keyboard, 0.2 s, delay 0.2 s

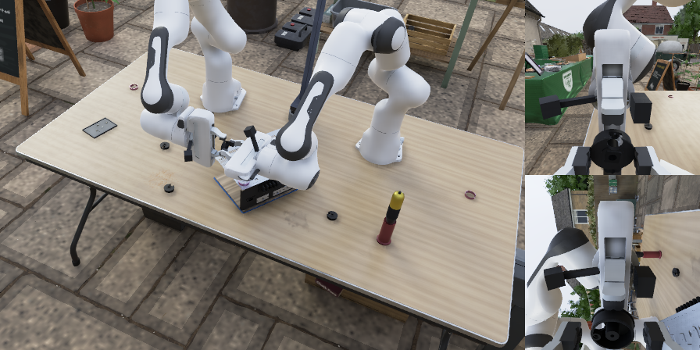R -79 945 1153, 91 0 -42, 0 100 0, 52. L -57 946 1143, -90 -4 43, 43 -1 90, 36. Camera 1215, 3 68 73, 100 -5 0

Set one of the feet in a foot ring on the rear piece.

R> a8 w2 z4 L> d7 s3 x36
